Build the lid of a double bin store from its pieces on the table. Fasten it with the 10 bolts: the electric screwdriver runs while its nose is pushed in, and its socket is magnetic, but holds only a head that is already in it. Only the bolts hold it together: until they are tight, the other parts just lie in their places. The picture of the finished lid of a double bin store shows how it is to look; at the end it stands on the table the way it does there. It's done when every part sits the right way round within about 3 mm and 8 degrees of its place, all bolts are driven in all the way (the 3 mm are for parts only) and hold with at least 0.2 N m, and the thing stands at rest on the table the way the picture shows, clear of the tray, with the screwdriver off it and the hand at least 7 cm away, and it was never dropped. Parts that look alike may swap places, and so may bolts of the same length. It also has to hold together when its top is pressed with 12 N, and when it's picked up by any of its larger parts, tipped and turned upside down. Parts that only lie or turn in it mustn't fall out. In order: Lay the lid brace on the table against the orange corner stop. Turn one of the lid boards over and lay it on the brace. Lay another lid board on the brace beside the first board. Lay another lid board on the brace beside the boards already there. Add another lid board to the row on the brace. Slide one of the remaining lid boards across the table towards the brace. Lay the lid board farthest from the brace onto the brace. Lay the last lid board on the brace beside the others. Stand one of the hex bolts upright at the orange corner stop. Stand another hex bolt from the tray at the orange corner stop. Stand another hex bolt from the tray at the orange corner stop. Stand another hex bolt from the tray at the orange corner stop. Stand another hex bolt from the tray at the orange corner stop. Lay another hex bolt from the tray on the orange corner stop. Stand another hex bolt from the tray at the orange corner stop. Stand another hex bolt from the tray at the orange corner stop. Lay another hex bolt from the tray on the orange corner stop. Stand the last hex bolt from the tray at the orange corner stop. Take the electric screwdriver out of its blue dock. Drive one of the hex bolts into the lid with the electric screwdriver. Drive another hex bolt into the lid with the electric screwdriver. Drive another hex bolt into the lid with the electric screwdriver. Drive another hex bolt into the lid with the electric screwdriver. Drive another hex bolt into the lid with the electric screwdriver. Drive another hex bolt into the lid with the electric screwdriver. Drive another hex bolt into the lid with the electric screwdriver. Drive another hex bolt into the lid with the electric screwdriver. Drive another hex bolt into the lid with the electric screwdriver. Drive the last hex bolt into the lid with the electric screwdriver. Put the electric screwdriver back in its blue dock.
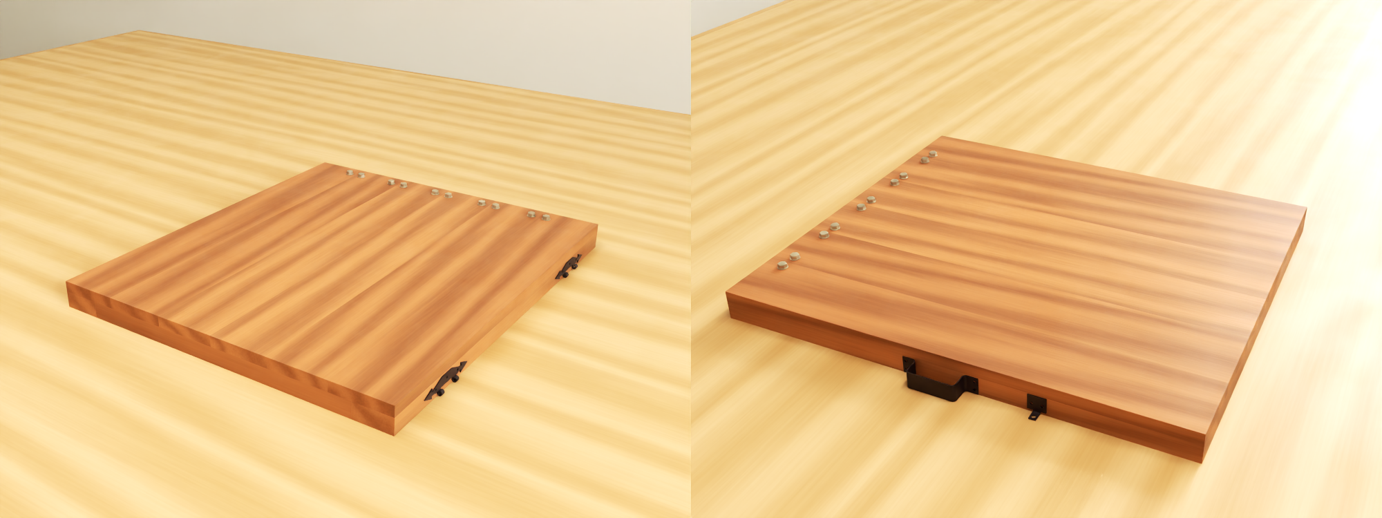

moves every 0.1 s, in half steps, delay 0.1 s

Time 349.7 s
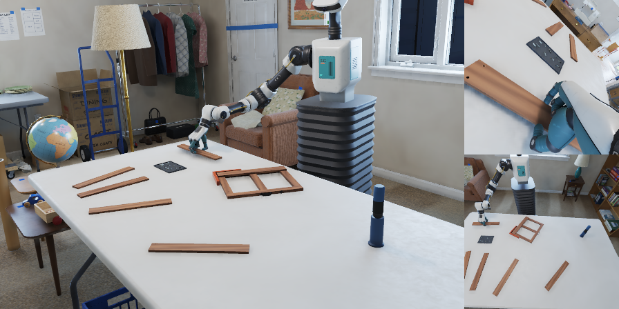C517 R448666818500600500427500431025t516520607i516575607m506545562r490543556l478542551e532608880

R501454518500520500500
R501460522500530500500
R500470524500536500500
R499480522500540500500
R499484522500540500500
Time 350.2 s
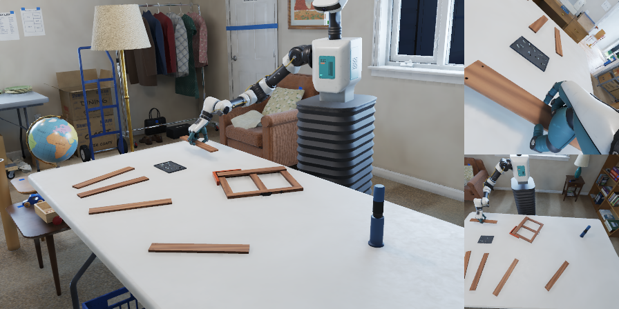C517 R448657823500600500414500449025t516520607i517575607m506545562r490543556l478542551e532603887

R499486522500540500500
R499490522500540500500
R499492520500540500500
R499492518500542500500
R499490518502542502500
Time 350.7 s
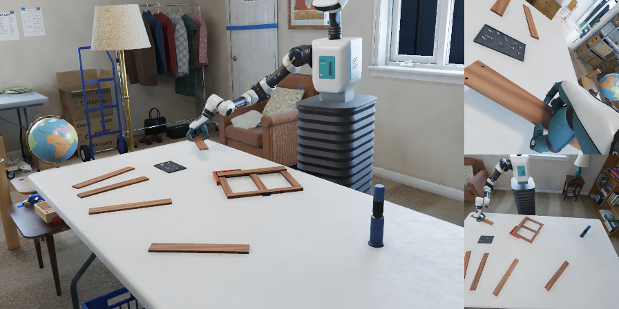C517 R447655829500600500402500482025t516520607i517575607m506545562r490543556l478542551e533605887

R499492518502540500500t501510497
R499494518500540500500
R497494520500540500500
R501496520502540500500
R501494518502540500500
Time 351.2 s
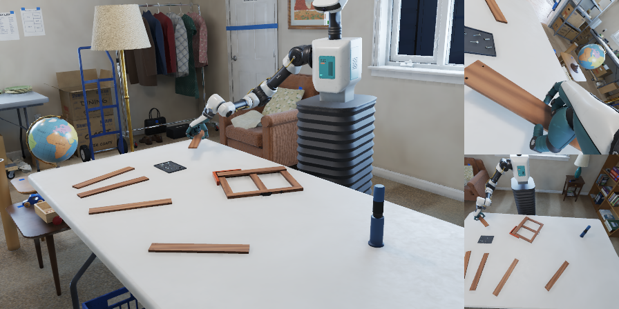C517 R446654834500600500402500517025t516520607i517574607m506545562r490543556l478542551e534609881

R501498518500542500500
R499496516500542502500
R501498518502540500500
R501498518502540500500
R501498518500540500500
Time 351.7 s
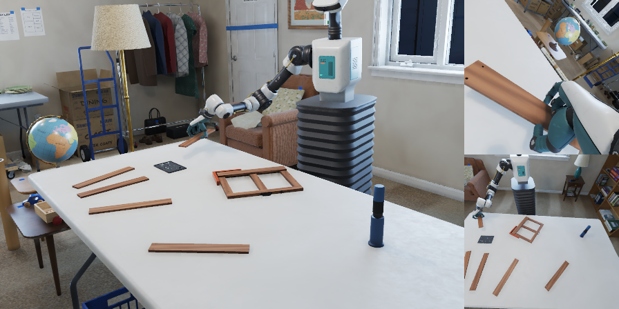C517 R446654838500600500414500551025t516520607i517574607m506545562r490543556l478542551e533613873

R499498518500540500500t502511497
R499498518502540500500
R499498520502540500500
R501498518500540500500
R501500518500538500500t500511497
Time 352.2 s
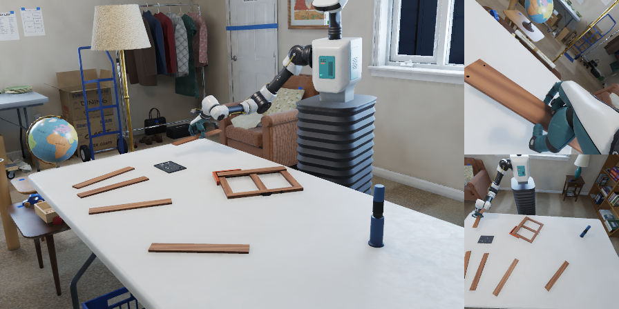C517 R445655843500600500437500578025t517520607i517574607m506545562r490543556l478542551e531613865

R499500516502534500500
R499498516502530500500
R501498514500526500500
R503498512500522500500
R501500510500518500500
